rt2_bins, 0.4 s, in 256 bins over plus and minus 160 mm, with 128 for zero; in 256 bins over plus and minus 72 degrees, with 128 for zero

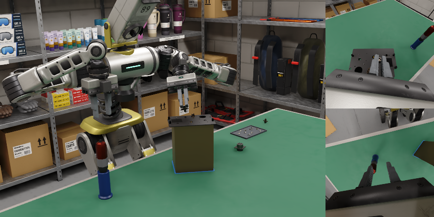R 332 -300 1032, 0 0 -100, 0 100 0, 38. L 401 9 1005, 60 -49 -63, -72 -68 -15, 8. Base. Camera 1397 -947 1420, -73 62 -30, 66 75 -4

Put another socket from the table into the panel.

0 128 128 128 128 128 128 167 136 100 118 99 138 142 254 128 128 128
